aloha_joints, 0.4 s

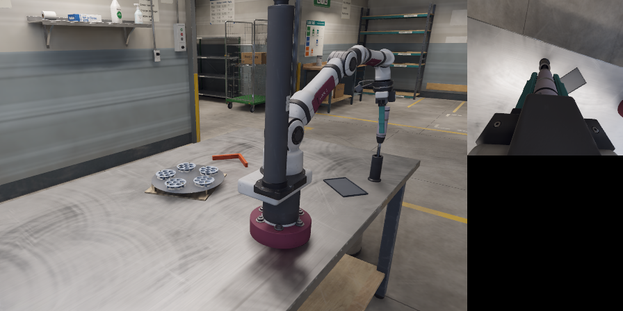R joints 96 53 43 -37 98 43, -86 -542 204, -12 -2 -99, -20 98 0, 32. Camera -425 704 510, 61 -72 -33, -77 -64 -1
[1.676, 0.927, 0.753, -0.638, 1.710, 0.757, 0.40]

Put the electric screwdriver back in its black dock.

[1.676, 0.942, 0.883, -0.563, 1.521, 0.853, 0.00]
